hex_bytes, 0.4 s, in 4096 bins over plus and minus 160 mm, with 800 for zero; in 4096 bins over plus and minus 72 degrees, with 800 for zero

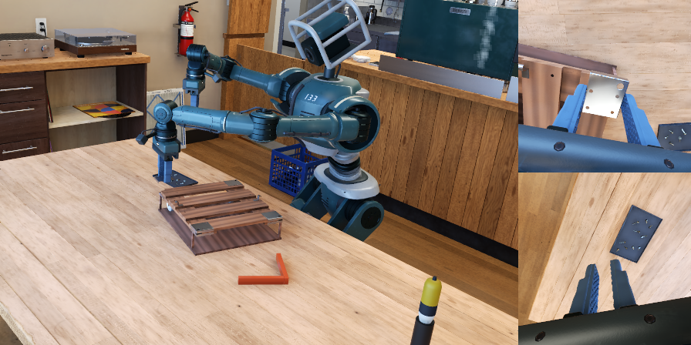R -192 554 2015, 0 100 0, -14 0 -99, 16. L -243 674 1658, 0 100 0, -48 0 88, 44. Base. Camera 803, 3 36 93, 100 -8 0

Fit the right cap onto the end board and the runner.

800800800800800800DAB7638199A17F87F67F2B18800800800
